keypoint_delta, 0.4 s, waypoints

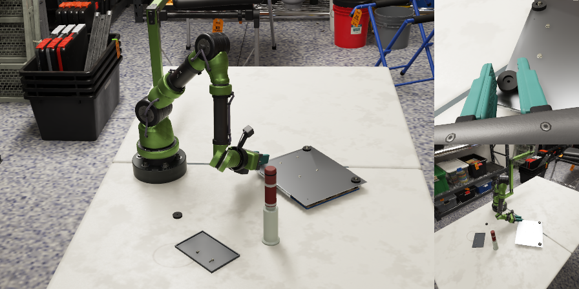R 92 964 1716, 54 41 74, 81 0 -59, 26. Camera 1019, -2 47 88, 100 4 0

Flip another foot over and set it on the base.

R500508502504500497496500503
